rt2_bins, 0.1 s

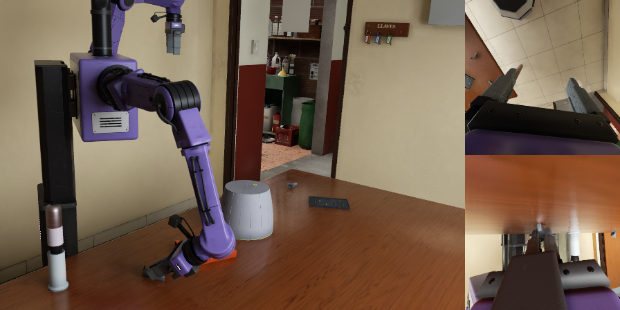R 90 -526 24, -59 56 -58, -62 -78 -13, 12. L 405 427 522, 0 0 -100, 0 100 0, 94. Base. Camera -165 -1579 619, 38 89 -26, 92 -39 4

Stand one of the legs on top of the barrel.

0 128 128 129 128 128 128 231 128 128 128 128 128 128 0 128 128 128
